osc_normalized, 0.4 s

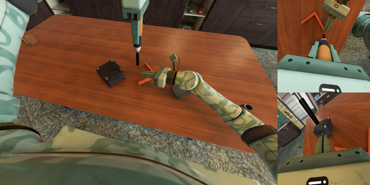R 490 70 124, 17 96 -24, 93 -23 -29, 3. L 503 101 294, 0 0 -100, -100 0 0, 34. Base. Head 14 60. Camera 181 16 481, 48 12 -87, 24 -97 0

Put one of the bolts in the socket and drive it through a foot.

[-0.011, 0.119, 0.051, 0.130, -0.428, 0.069, 1.00, 0.000, 0.000, 0.000, 0.000, 0.000, 0.000, 0.99, 0.000, 0.000, 0.000, 0.000, 0.000]
